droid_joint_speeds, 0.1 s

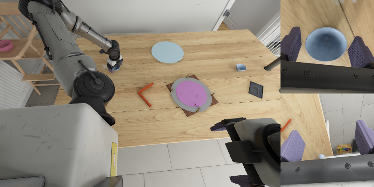R joints 95 6 -68 106 102 -110 103, 375 57 345, 0 0 -100, 0 -100 0, 94. L joints 59 128 -112 117 75 -47 133, 28 649 33, -13 12 -98, 67 75 0, 88. Torso joints 496. Base. Camera 165 66 629, 4 49 -87, 100 -8 0

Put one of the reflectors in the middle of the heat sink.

[0.00, 0.00, 0.00, 0.00, 0.00, 0.00, 0.00, 0.00, 0.01, -0.01, 0.00, -0.01, 0.02, -0.01, 0.07, 0.41, 0.000, 0.000, 0.000, 0.00]
